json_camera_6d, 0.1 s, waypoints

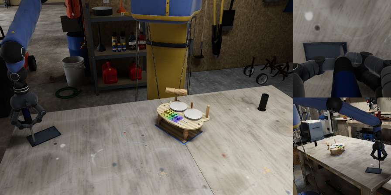R -557 132 1137, -3 89 46, -81 25 -53, 10, tips 0 -18 157, 15 15 159, -15 13 159. Base. Camera 793, 0 -87 -50
{"arm": {"position": [-0.557, 0.132, 1.137], "rotation": [0.587, 0.387, -0.711, -0.809, 0.252, -0.531], "gripper": 0.010, "thumb": [0.000, -0.018, 0.157], "index": [0.015, 0.015, 0.159], "middle": [-0.015, 0.013, 0.159]}, "base": [0.000, 0.000, 0.000]}

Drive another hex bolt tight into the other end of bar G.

{"arm": {"position": [-0.563, 0.123, 1.160], "rotation": [0.393, 0.247, -0.886, -0.918, 0.162, -0.362], "gripper": 0.001, "thumb": [0.000, -0.004, 0.149], "index": [0.015, 0.001, 0.151], "middle": [-0.015, 0.003, 0.154]}, "base": [0.000, 0.000, 0.001]}
